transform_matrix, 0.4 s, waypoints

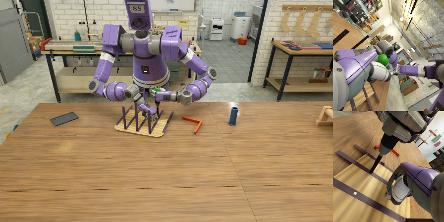R 353 111 789, 0 0 -100, 7 100 0, 0, tips 18 40 106, 20 50 107, 7 45 64, -10 43 56. L 241 89 950, -56 -83 1, -82 56 -5, 0, tips 35 -64 102, 20 -39 67, 6 -38 67, -9 -35 60. Base. Camera 1486 408 1547, -85 -15 -50, -18 98 2
right matrix: -0.997 0.073 0.003 0.353 0.073 0.997 0.001 0.111 -0.003 0.001 -1.000 0.789; gripper: 0.000; thumb: 0.018 0.040 0.106; index: 0.020 0.050 0.107; middle: 0.007 0.045 0.064; ring: -0.010 0.043 0.056
left matrix: -0.040 -0.825 -0.564 0.241 0.035 0.563 -0.826 0.089 0.999 -0.053 0.007 0.950; gripper: 0.000; thumb: 0.035 -0.064 0.102; index: 0.020 -0.039 0.067; middle: 0.006 -0.038 0.067; ring: -0.009 -0.035 0.060
base: 0.000 0.000 0.000

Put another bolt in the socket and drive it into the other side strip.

right matrix: -0.997 0.073 0.002 0.354 0.073 0.997 0.001 0.111 -0.002 0.001 -1.000 0.789; thumb: 0.018 0.044 0.104; index: 0.020 0.047 0.105; ring: -0.010 0.043 0.057
left matrix: -0.035 -0.825 -0.564 0.241 0.040 0.562 -0.826 0.090 0.999 -0.051 0.013 0.946; thumb: 0.034 -0.066 0.102; index: 0.021 -0.047 0.058; middle: 0.006 -0.045 0.059; ring: -0.010 -0.044 0.053
